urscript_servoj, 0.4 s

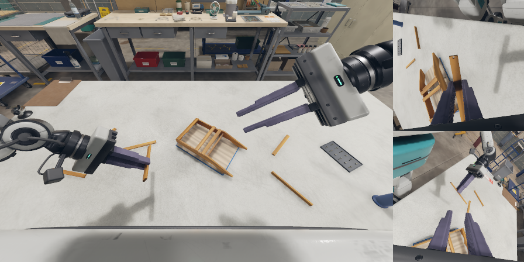R joints 109 75 -95 125 -42 58 -85, 346 -112 372, 0 80 -60, 80 37 48, 27. L joints 63 85 -80 131 -72 48 -121, 329 176 178, 8 -66 -75, -41 66 -62, 16. Torso joints 389. Base. Head 0 52. Camera 145 0 590, 62 0 -79, 0 -100 0
servoj([1.9000, 1.3094, -1.6642, 2.1861, -0.7266, 1.0133, -1.4847]) # right
rq_move(201) # right
servoj([1.1051, 1.4776, -1.4026, 2.2848, -1.2535, 0.8344, -2.1156]) # left
rq_move(224) # left
set_torso([0.389])
set_base([0.000, 0.000, 0.0000])
set_head([0.0015, 0.9074])

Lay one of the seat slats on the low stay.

servoj([1.6130, 1.3405, -1.7608, 2.1664, -0.4349, 0.7535, -1.7289]) # right
servoj([1.1950, 1.3545, -1.4747, 2.2271, -0.9586, 0.7147, -1.8014]) # left
rq_move(231) # left
set_torso([0.392])
set_head([0.0031, 0.9093])
